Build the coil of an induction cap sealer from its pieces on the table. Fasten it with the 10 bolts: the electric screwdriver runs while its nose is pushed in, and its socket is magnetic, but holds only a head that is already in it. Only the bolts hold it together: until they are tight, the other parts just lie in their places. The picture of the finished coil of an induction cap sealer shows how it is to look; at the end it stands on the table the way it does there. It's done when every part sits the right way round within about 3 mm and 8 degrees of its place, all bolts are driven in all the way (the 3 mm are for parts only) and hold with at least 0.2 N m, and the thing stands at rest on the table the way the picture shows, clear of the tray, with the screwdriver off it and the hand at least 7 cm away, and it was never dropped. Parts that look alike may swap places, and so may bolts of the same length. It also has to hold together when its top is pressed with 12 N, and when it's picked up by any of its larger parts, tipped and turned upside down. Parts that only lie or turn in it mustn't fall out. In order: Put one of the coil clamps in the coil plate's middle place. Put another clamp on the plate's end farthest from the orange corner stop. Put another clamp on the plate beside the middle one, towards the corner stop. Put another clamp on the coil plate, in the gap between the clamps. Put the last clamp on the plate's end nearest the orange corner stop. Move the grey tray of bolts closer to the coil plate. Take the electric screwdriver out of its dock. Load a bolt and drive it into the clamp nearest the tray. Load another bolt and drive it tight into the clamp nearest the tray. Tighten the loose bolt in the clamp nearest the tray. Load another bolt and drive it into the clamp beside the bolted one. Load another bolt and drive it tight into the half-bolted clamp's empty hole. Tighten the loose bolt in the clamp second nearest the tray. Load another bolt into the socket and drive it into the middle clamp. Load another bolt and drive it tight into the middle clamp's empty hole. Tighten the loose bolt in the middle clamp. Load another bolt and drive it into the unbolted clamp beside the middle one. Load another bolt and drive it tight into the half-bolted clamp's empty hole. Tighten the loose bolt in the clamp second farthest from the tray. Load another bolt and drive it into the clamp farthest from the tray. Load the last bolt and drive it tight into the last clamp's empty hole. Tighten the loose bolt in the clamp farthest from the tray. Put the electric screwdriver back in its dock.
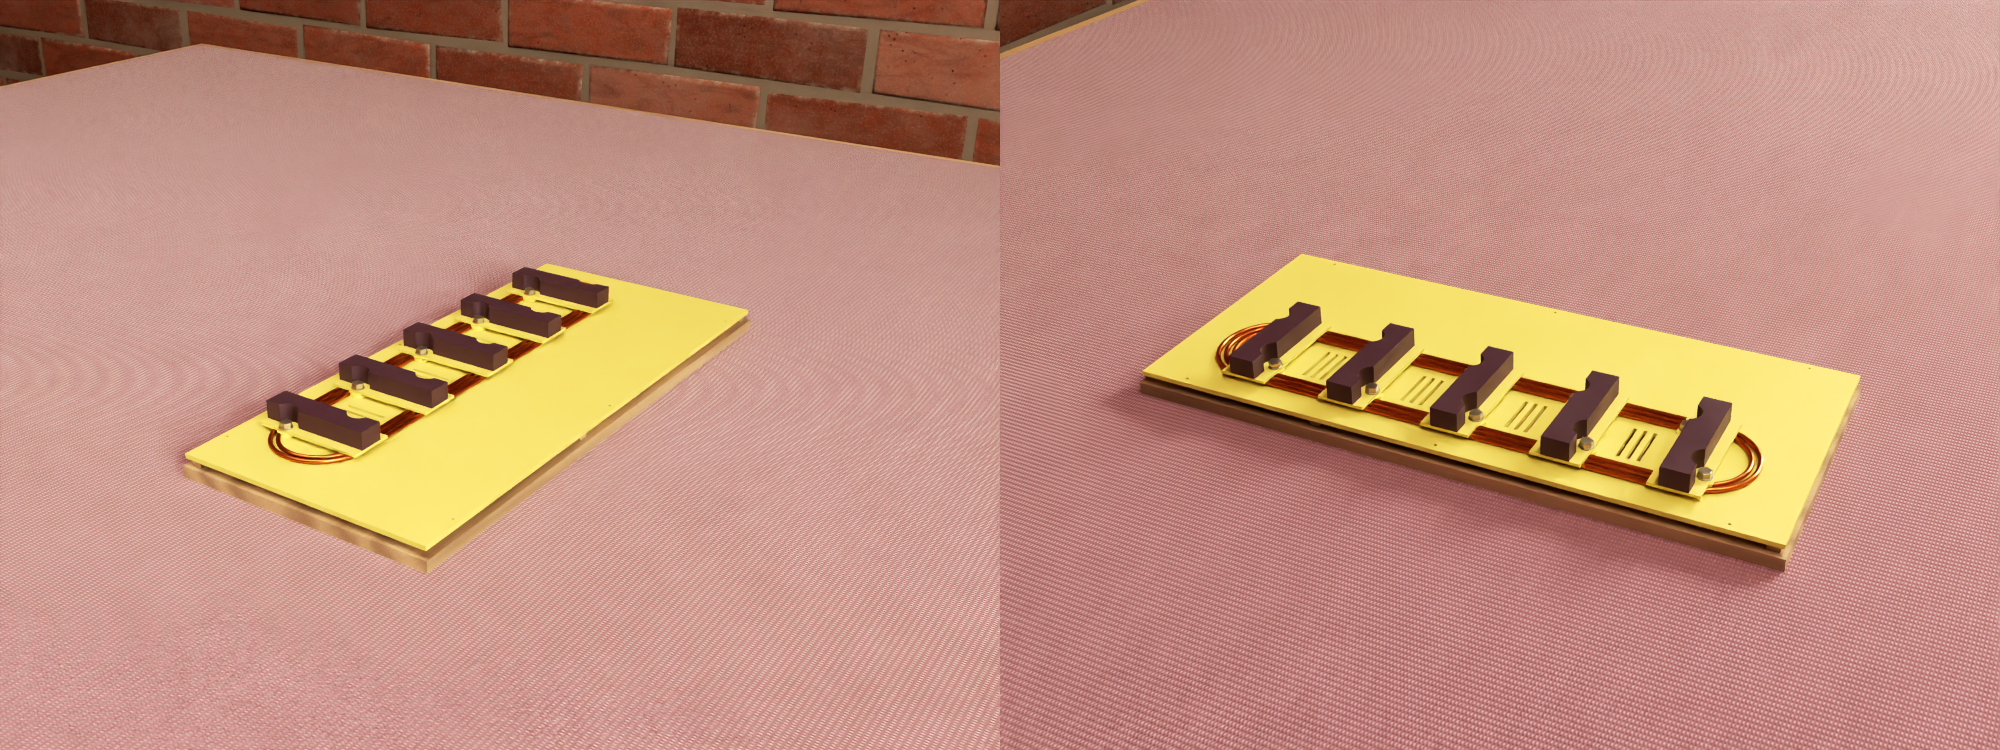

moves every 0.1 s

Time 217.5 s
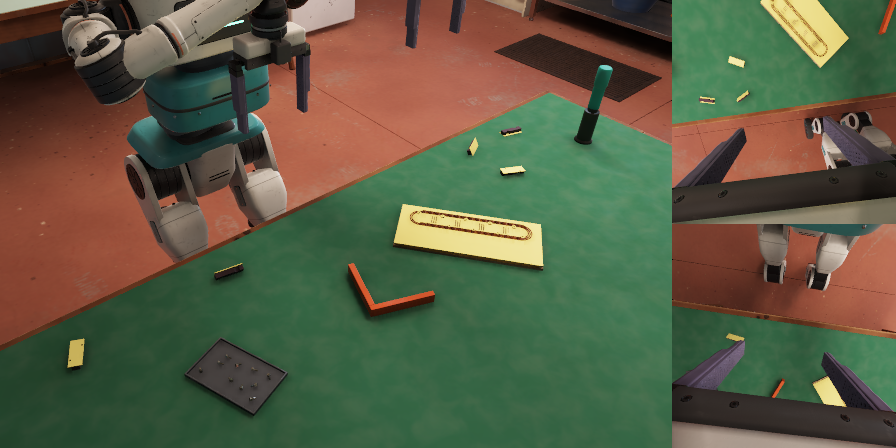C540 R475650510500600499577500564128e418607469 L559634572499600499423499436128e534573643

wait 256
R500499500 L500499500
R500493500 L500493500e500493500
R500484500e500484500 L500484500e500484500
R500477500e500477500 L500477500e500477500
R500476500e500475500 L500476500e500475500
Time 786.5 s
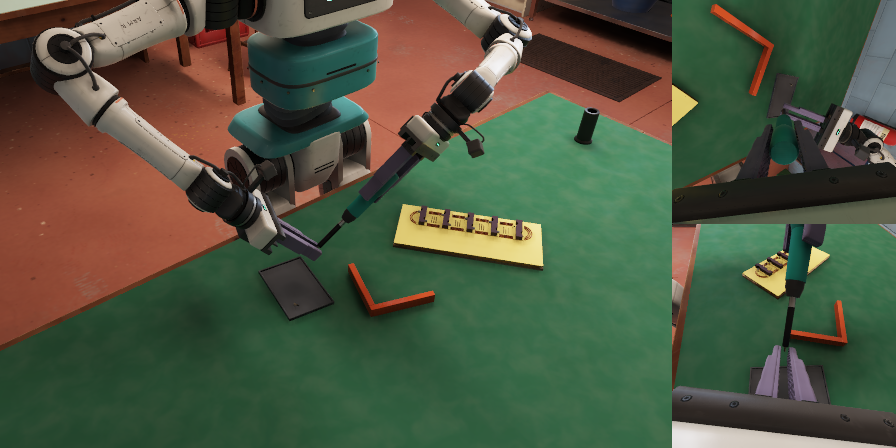C540 R497700469565572524534500406006e398605471 L522673478433570476460438432035e597629563

L515492504501500498500
L525492506502500496500
L534492508502500493500
R502500501 L541494510503500490500
R506500503 L547496511504500488500
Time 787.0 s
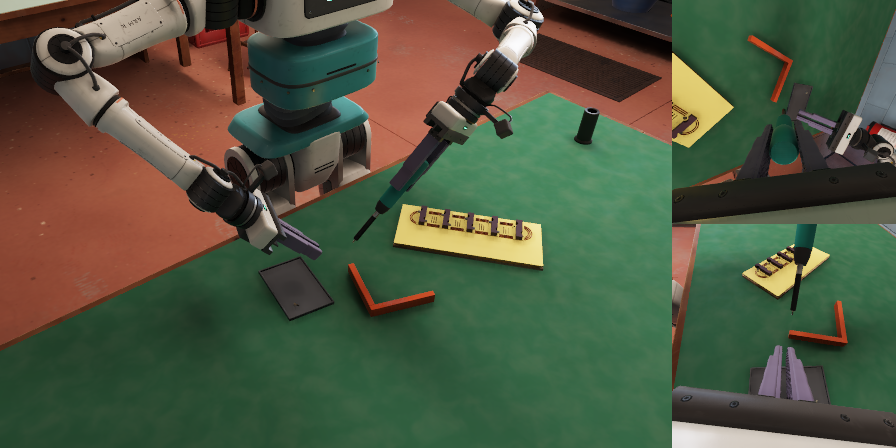C540 R498701470565572524534500406008e398605471 L539670482443580479452447430035e603623566

R514500505500499499500 L550497512505500488500
R523499507501498499500 L550497512505500488500
R531499509501497499500 L551497512504500487500
R538499512500497499500 L552497512504500487500
R542499513500497499500 L553497511505500487500
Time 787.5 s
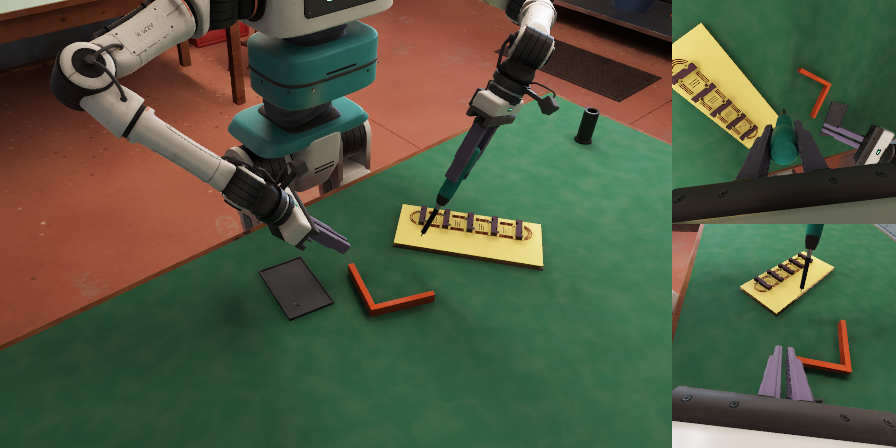C540 R514700475565571527539500408008e408607464 L567669489464592487442467426035e608613571

R543499513500497499500 L552497510505500487500
R542500512500497498500e540502482 L551497510504500487500
R541500512500497498500 L551496512504500487500
R542500512500497499500 L550496512504500487500
R544499513501497499500 L548497510504500488500
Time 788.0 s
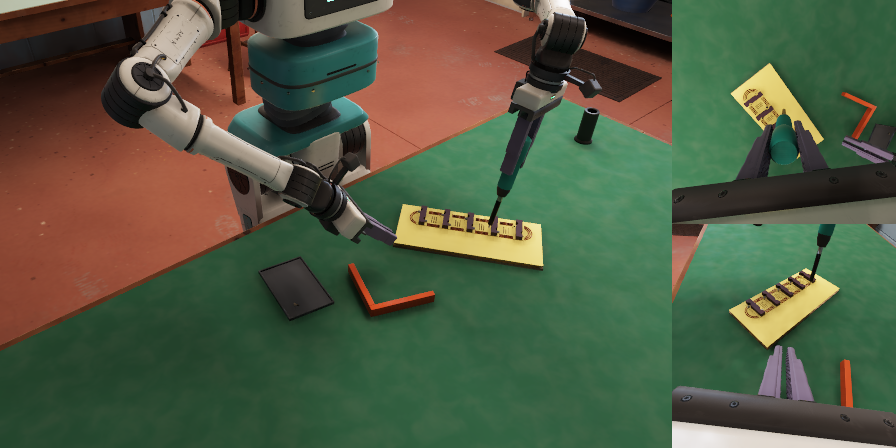C540 R537700482564570532544500410008e431609455 L595667495487599495436488424035e611605573

R544499512501497499500 L542500508504500490500
R542500513500497499500 L533505507503500492500
R542499514500497498500 L521509504501500494500
R544499514500497498500 L511511503501500497500
R543499513501497499500 L504509501
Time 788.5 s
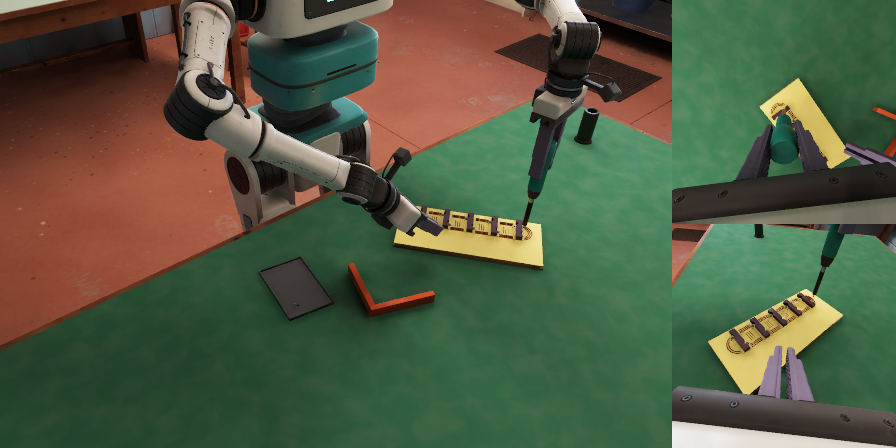C540 R561700490564568537550500413008e454614454 L608672498498600499436498424035e611604574

R542498512501497499500 L501506500500500499500
R541498512500497498500 L500503500
R541499514500497498500
R541499513500498499500
R540500513500498499500
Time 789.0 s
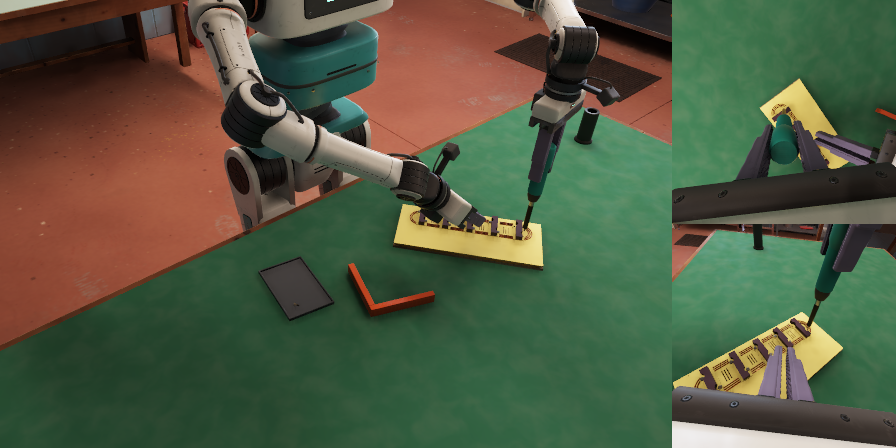C540 R584699497563566542555500416008e474620460 L608673498499600499435499424035e611605574

R536503512500498499500
R528507510500498499500
R519510507500499499500
R511513504
R506512502500500499500
